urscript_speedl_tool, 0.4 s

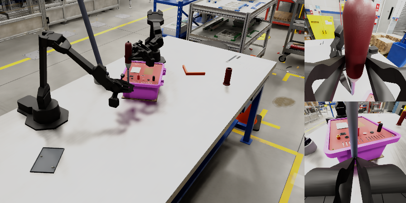R -110 737 1373, 36 47 80, 92 -2 -40, 2. L -104 577 1386, -79 25 -56, -58 0 82, 35. Camera 852, 2 52 86, 100 -3 0

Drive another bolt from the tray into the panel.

speedl(in_tool([0.003, -0.003, -0.005, 0.00, -0.01, 0.02]), a=5) # right
rq_move(255) # right
speedl(in_tool([0.002, 0.000, 0.000, 0.00, 0.01, -0.01]), a=5) # left
rq_move(160) # left
